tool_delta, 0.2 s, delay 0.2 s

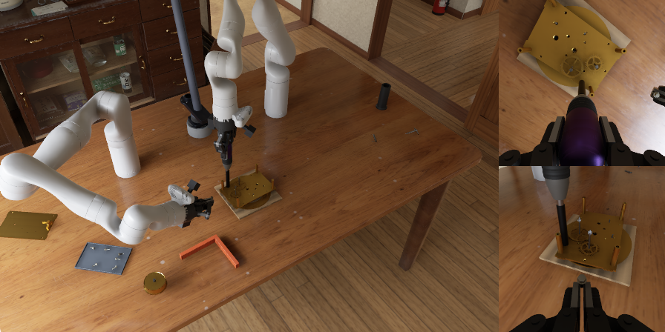R -135 1107 992, 54 49 69, 79 0 -61, 3. L -73 997 1125, -1 100 -2, -37 -2 -93, 33. Camera 1194, 0 69 72, 100 0 0

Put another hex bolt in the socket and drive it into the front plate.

R500500500500500500497 L500497505502500500467
